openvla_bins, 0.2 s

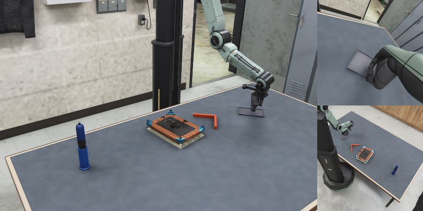R 549 31 1775, -8 92 39, 28 -36 89, 0, tips 22 48 128, 25 63 130, 9 53 82, -14 50 73. Base. Camera 836, 1 -90 -44

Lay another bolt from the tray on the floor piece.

117 120 120 128 150 139 0 128 128 128 128 128 128 128 128 128 128 128 128 128 128 128
